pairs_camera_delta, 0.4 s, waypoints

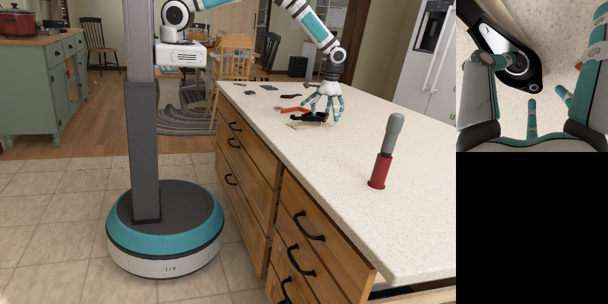R 426 -169 1344, -7 91 42, 91 -12 40, 96, tips 0 -56 147, 113 -37 129, 33 45 147, -33 45 147, -112 -37 129. Base. Camera 1184, 6 -91 -41

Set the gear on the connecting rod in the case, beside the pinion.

position x=-4 y=-4 z=-3 rotation rx=+0.0 ry=+0.1 rz=-0.1 grip=+1 thumb thumb_x=+0 thumb_y=+0 thumb_z=+0 index index_x=+0 index_y=+0 index_z=+0 middle middle_x=+0 middle_y=+0 middle_z=+0 ring ring_x=+0 ring_y=+0 ring_z=+0 little little_x=-1 little_y=+0 little_z=-1 | base forward=+0 left=+0 turn_left=+0.0
